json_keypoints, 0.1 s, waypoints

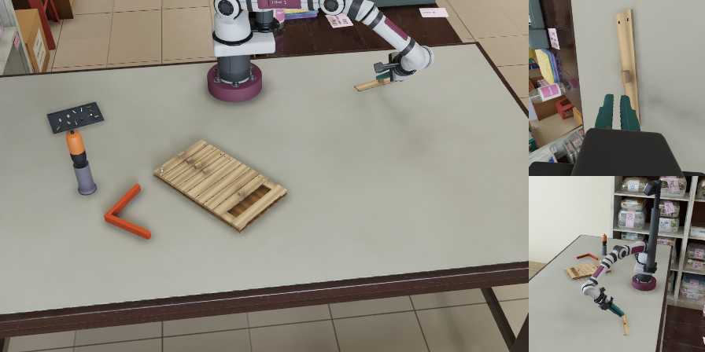R 65 443 51, -72 -19 -67, 68 -2 -73, 9. Camera 1654 -99 1130, -73 8 -67, 12 99 -1
{"arm": {"points": [151.3, 466.1, 131.1, 55.0, 443.1, 61.9, 74.6, 442.5, 40.8]}}

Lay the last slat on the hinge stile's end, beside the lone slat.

{"arm": {"points": [123.0, 466.8, 156.9, 45.3, 453.2, 65.3, 69.1, 442.8, 51.4]}}
